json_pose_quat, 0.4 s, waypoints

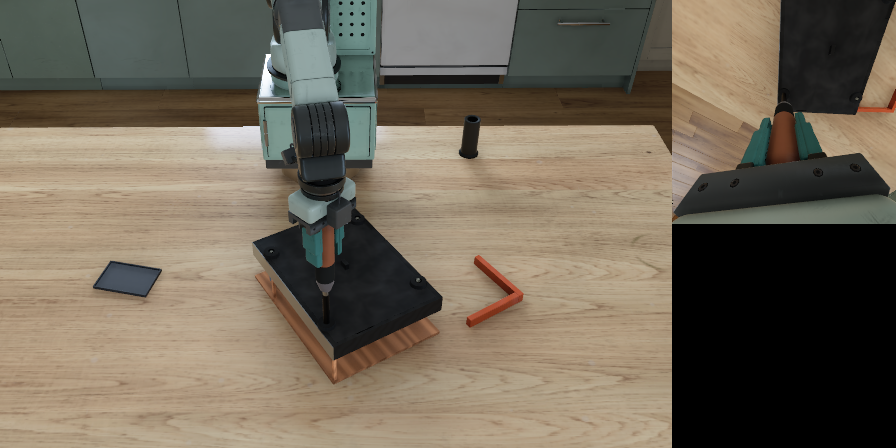R 608 27 265, 0 0 -100, -71 71 0, 32. Camera 1460 63 1033, -77 -1 -64, -1 100 -1
{"arm": {"position": [0.608, 0.027, 0.265], "rotation": [0.000, 0.382, -0.924, -0.001], "gripper": 0.032}}

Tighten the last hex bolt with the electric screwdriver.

{"arm": {"position": [0.598, 0.042, 0.285], "rotation": [0.000, 0.382, -0.924, 0.001], "gripper": 0.000}}
